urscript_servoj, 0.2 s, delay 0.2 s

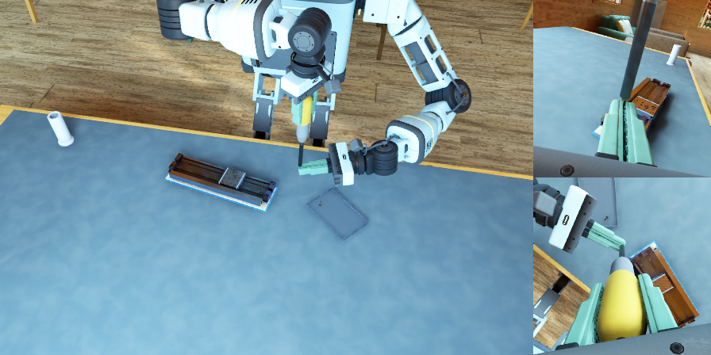R joints 129 -3 -86 74 -77 96 21, 464 89 322, 0 0 -100, 84 -54 0, 34. L joints 40 43 -36 106 -60 39 -78, 462 97 133, 25 -96 -12, -97 -25 -2, 2. Torso joints 430. Base. Camera 1236 161 1013, -63 -13 -76, -19 98 -1
servoj([2.2454, -0.0563, -1.5086, 1.2989, -1.3405, 1.6838, 0.3717]) # right
rq_move(176) # right
servoj([0.7028, 0.7537, -0.6280, 1.8580, -1.0553, 0.6775, -1.3624]) # left
rq_move(251) # left
set_torso([0.430])
set_base([0.000, 0.000, 0.0000])

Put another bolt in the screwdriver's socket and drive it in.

servoj([2.2618, -0.0548, -1.5312, 1.3005, -1.3182, 1.6643, 0.7759]) # right
rq_move(254) # right
servoj([0.7081, 0.7471, -0.6247, 1.8456, -1.0496, 0.6859, -1.3681]) # left
rq_move(255) # left
